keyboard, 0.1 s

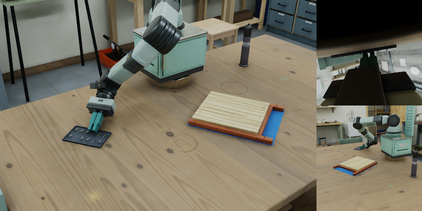R -235 757 1138, -24 47 -85, 96 0 -27, 6. Camera 778, 0 50 87, 100 0 0

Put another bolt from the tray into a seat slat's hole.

> r2 x6
